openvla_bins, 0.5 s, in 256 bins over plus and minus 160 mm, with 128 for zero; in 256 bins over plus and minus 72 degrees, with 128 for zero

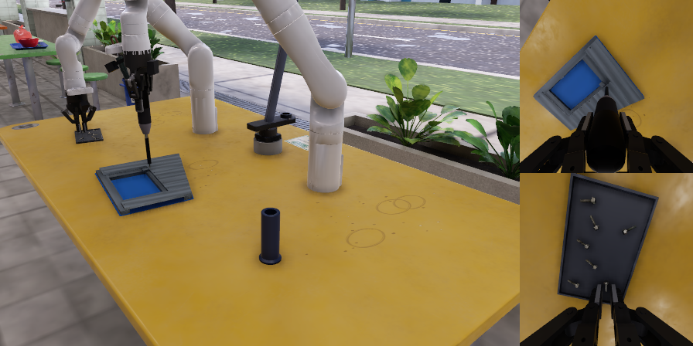R -693 -181 1728, 0 92 39, -81 23 -55, 11. L -340 -206 1285, 0 92 39, 18 -38 91, 37. Camera 536, 0 -92 -39

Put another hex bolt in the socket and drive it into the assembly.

128 128 128 128 128 128 10 128 129 128 128 128 128 1
